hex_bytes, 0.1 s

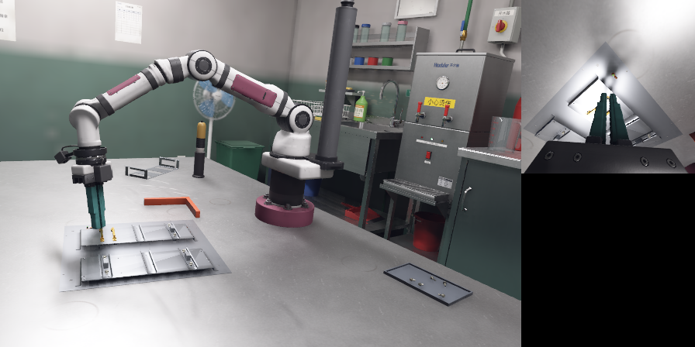R -340 349 869, 14 99 -6, 41 0 91, 4. Camera 376, 2 22 98, 100 -10 0

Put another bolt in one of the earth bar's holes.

7FC8148058248028D9FFF
